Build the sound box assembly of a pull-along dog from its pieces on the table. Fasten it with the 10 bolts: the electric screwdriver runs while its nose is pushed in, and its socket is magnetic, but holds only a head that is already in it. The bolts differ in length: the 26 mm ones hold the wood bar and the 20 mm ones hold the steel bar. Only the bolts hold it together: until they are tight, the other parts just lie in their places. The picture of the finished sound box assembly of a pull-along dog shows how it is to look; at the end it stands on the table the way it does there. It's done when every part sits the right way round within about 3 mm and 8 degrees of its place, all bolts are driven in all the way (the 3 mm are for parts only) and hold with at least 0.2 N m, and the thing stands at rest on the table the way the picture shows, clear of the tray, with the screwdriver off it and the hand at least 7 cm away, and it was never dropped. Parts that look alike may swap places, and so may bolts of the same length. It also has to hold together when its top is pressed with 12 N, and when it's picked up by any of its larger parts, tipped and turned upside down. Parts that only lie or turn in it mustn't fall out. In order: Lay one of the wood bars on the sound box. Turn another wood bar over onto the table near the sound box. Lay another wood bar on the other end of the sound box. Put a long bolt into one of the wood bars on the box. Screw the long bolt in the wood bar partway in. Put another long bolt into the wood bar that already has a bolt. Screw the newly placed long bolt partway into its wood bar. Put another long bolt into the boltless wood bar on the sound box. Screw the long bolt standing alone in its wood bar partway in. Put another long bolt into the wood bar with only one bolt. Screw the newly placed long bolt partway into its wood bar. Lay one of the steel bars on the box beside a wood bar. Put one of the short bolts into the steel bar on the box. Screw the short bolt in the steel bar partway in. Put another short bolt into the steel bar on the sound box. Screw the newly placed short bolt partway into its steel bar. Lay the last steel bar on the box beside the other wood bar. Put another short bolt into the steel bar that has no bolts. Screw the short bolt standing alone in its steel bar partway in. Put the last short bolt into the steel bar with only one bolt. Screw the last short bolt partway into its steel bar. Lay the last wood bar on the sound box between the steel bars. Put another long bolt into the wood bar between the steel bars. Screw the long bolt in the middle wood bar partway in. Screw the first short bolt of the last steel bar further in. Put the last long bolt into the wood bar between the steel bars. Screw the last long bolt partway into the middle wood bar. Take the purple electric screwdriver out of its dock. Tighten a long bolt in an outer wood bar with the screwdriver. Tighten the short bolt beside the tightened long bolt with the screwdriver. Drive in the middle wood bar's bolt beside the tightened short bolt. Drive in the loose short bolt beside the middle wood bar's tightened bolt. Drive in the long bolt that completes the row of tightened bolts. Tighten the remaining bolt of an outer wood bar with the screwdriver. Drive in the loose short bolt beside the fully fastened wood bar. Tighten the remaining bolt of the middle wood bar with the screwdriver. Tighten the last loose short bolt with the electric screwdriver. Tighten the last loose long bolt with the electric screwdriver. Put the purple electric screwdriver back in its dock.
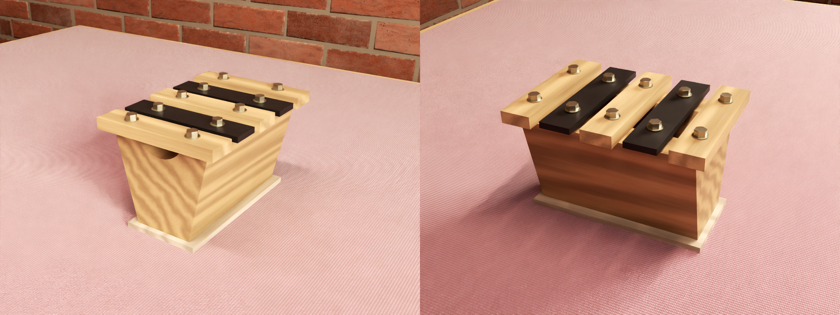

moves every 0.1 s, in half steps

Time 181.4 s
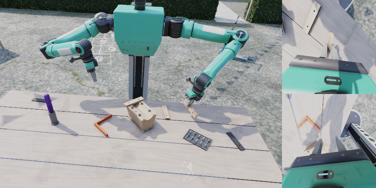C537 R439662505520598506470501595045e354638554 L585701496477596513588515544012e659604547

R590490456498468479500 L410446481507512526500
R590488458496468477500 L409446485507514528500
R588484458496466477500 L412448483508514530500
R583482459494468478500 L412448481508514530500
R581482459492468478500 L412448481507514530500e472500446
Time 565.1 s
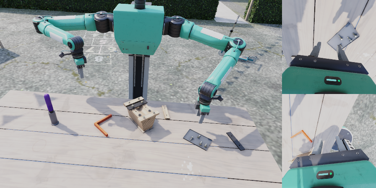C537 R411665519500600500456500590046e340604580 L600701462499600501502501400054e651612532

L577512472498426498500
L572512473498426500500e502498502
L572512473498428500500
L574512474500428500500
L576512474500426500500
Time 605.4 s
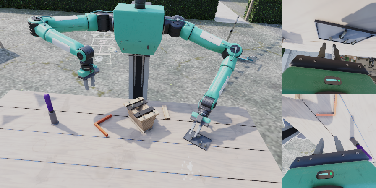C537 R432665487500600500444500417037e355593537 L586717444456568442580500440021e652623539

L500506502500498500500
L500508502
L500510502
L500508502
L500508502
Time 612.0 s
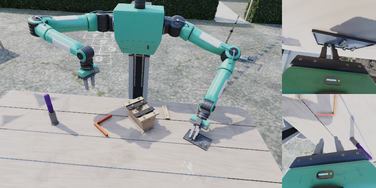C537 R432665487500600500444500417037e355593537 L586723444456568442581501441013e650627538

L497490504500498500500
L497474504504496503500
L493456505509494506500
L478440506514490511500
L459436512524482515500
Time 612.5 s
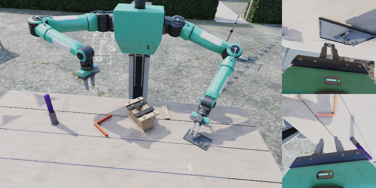C537 R433665487500600500444500417037e355593537 L584714445456570444583508445013e652624540

L444432518531474520500
L433434520536470523500
L427436521540468526500e490492476
L423442520542466524500
L421448521544464523500
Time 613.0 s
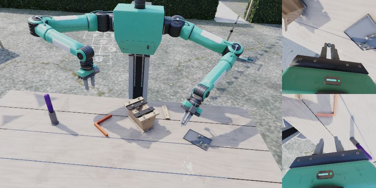C537 R432665487500600500444500417037e355593537 L567697449455578457589540479013e652622537

L418452525546460523500
L417454527549456522500
L413458528551454520500e464510446
L409464529553452518500
L407472529556452517500
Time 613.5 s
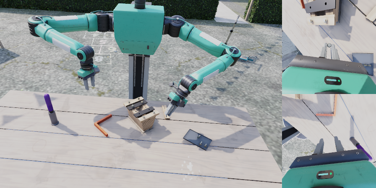C537 R432665487500600500444500417037e355593537 L544686456453585476576553537013e643625525

L409478527554452514500
L410484525555450513500e440516440
L410488523553450508500
L412496522552452504500
L418506525551454502500
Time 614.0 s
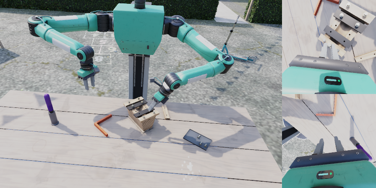C537 R432666487500600500444500417037e355593537 L519683463451587498542526587013e627630509

L433510522542462502500
L450512519532470502500
L469514514520480500500
L486518508512490500500
L495520503506496501500
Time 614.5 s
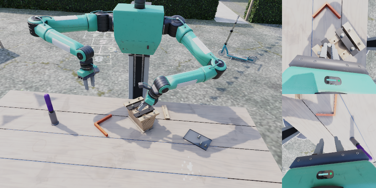C537 R432666487500600500444500417037e355593537 L507687466450586510519500598013e617635504

L500520502
L502516502
hold
hold
hold
hold
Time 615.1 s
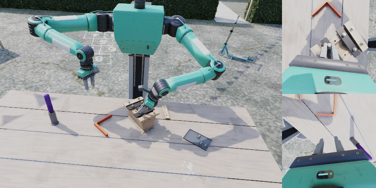C537 R432666487500600500444500417037e355593537 L507690466449586510519499598013e617637504

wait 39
L502500500
L502506500
L502510500
L502508500
L502504500
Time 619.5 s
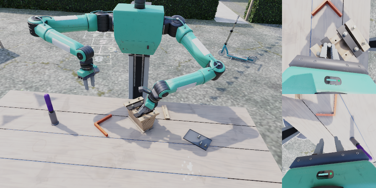C537 R432666487500600500444500417037e355593537 L507692466449586510519499598013e617637505

L504504503
hold
L500498502
L499498504
L497500504
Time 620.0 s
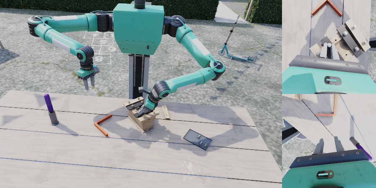C537 R432666487500600500444500417037e355593537 L507693466449586510519500598013e617638505

L498502502
L498502500
L500502498
hold
L502500498
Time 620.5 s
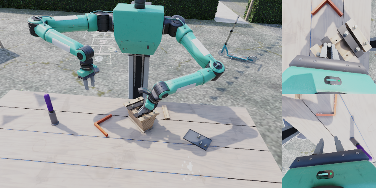C537 R432666487500600500444500417037e355593537 L507694466449586510519499598013e616638505

L504502501
hold
L504504503
L504504503500500500500
L504504501
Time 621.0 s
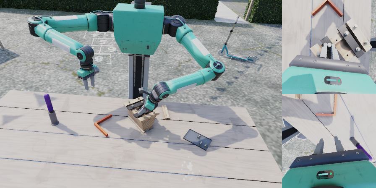C537 R432666487500600500444500417037e355593537 L507694466448585510519500598013e617638505

L506504501
L506504499
hold
hold
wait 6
L504498503
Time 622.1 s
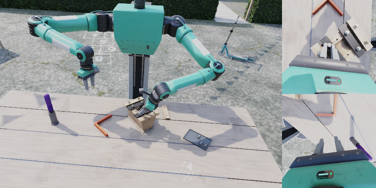C537 R432666487500600500444500417037e355593537 L508694465449585510519500598013e617638505

L504498503500500500514
L504498503500500500507
L502498502
hold
hold
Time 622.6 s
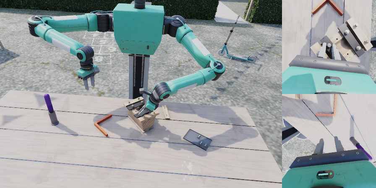C537 R432666487500600500444500417037e355593537 L508694465449585510518499598020e617638505

hold
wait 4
L502498502500500500505
L500496502498500489500
L500494502495500475500
L498494502492500466500
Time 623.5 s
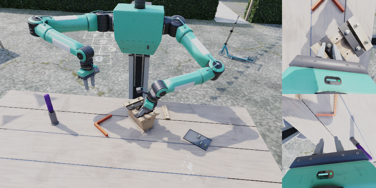C537 R432665487500600500444500417037e355593537 L508694465460591508519500598025e614636503

L500494500493500464500
L500494500493500464500
L500496500493500464500
L500498502493500464500
L500498502492500466500
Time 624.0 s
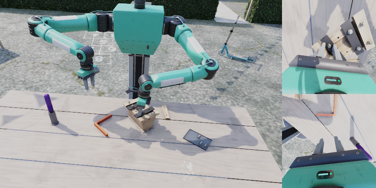C537 R432666487500600500444500417037e355593537 L507693465492600502519500598025e602629493

L500498502494494477500
L500498502498486489500
L502498502500486498500
L504498503500494500500
hold
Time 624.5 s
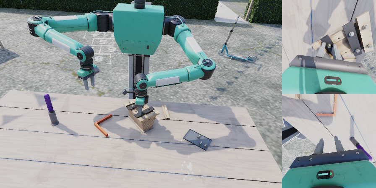C537 R432666487500600500444500417037e355593537 L507693465500600500511500599025e597628491

hold
hold
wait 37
L502498502500500500492
L504500501
L504500501500500500490
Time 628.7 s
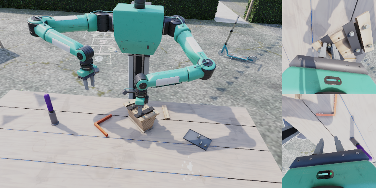C537 R432666487500600500444500417037e355593537 L508693465500600500511500599011e597628491

hold
hold
L502500502
L502502502500500500497
hold
hold
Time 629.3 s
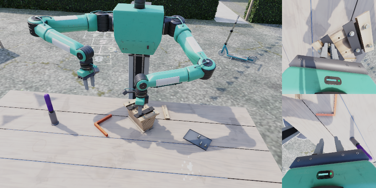C537 R432665487500600500444500417037e355593537 L508693465500600500511500599010e597628491

hold
L502504500
L500502502
L500502502500514500500
L500502502500550500500
L500502502500582500500
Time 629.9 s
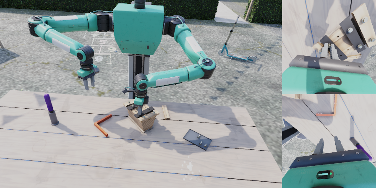C537 R432666487500600500444500417037e355593537 L508693465500600500534500594010e596627490

L500502502500594500500
L500502502500596500500
L500502502500596502500
L502502502500596502500
L502502502500594500500
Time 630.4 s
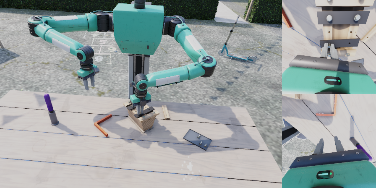C537 R432666487500600500444500417037e355593537 L507693465500600500595500532010e596623489

L501502504498596500500
L501502504498596500500
L502504502500596500500
L502502502500596500500
L504502503500594500500
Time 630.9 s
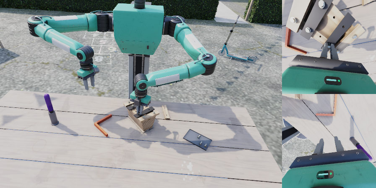C537 R432666487500600500444500417037e355593537 L507693465500600500585500447010e596620488

L504502503500594498500
L504502503500594498500
L502502502500596500500
L504502503500596500500
L504502503500594500500
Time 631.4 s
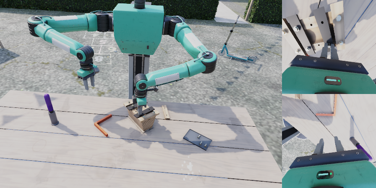C537 R432666487500600500444500417037e355593537 L507693465500600500511500401010e595616487

L504502501500594500500
L504502501500594500500
L504502501498594500500
L504502501498594500500
L502502500500594498500
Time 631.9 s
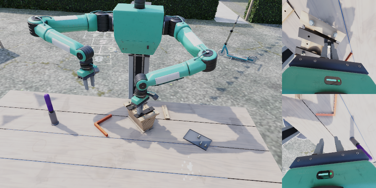C537 R432666487500600500444500417037e355593537 L507693466499600500431500428010e595613486

L502502498500594498500
L502502498498594500500
L502502498498594500500
L502500500498594500500
L502502500500594500500
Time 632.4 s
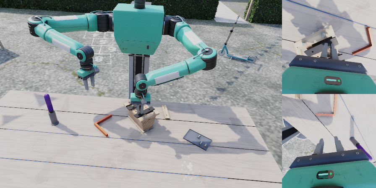C537 R432666487500600500444500417037e355593537 L507693465500600500400500509010e594611486

L502502500500594500500
L502502500500594500500
L502502500498594500500
L500502500498596500500
L500502500500586500500
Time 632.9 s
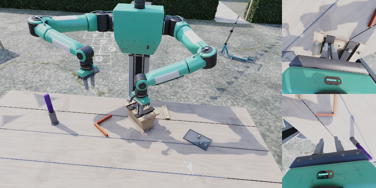C537 R432665487500600500444500417037e355593537 L507693465500600500443500582010e593608485

L502502502500550500500
hold
L502502502500502502500
hold
hold
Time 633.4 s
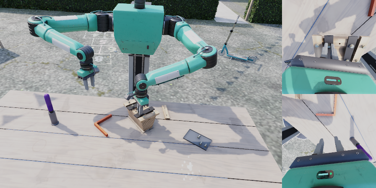C537 R432666487500600500444500417037e355593537 L507693465500600500456500590010e593608485

Le505540507
L500498500
L500492500
hold
L500494502
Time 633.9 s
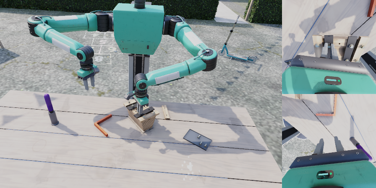C537 R432666487500600500444500417037e355593537 L507693465500600500456500590010e594612486

hold
hold
hold
hold
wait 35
L502498502500500500513
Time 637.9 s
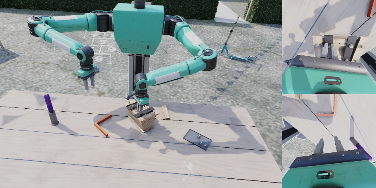C537 R432666487500600500444500417037e355593537 L507693465500600500456500590009e595612486

hold
hold
hold
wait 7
L502500500500500500504
L502502500
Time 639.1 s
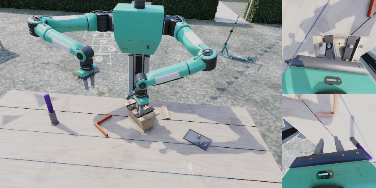C537 R432666487500600500444500417037e355593537 L507693465500600500456500590027e594612486

L502502502500476500500
L501500504500432500500
L502500502500400500500
L502500502500392500500
L504498503500390500500
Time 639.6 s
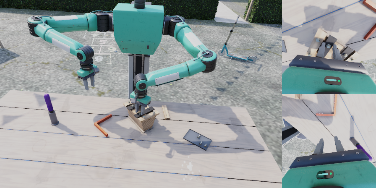C537 R432666487500600500444500417037e355593537 L507693465500600500411500546026e595615487

L504498503500390500500
L502500502500390500500
L502498502500390502500
L502498502500390502500
L502500502500390500500
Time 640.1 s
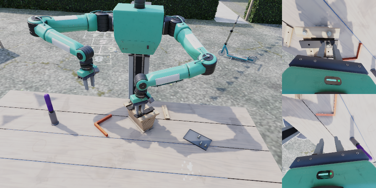C537 R432666487500600500444500417037e355593537 L507693465500600500415500447026e596620488

L502500502500390500500
L500498502500390502500e499514504
L502498500500390500500
L502498502500390500500
L501500504500390502500
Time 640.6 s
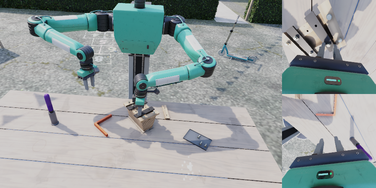C537 R432666487500600500444500417037e355593537 L507693465500600501503501400026e596624490

L502498502500392502500
L504498501500392500500
L502498500500390500500
L502498502500390500500
L502498502500390500500
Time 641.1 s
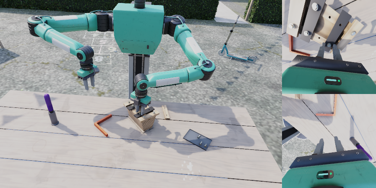C537 R432666487500600500444500417037e355593537 L507693465499600500587501451026e597631492

L500500502500390500500
L500500502500392500500
L502500502500392500500e497522506
L502498502500392500500
L502496502500390500500
